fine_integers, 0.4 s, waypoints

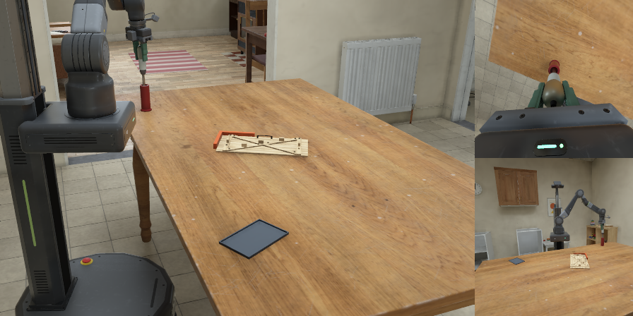R 132 566 987, 3 6 -100, 73 -68 -1, 34. Base. Camera 452 -1508 1420, 3 92 -39, 100 -3 0
13244,56567,98671,-28448,-12387,-843,3399,0,0,0

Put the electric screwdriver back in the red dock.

13448,56593,94714,-28429,-12381,-1078,143,-10,-8,-1
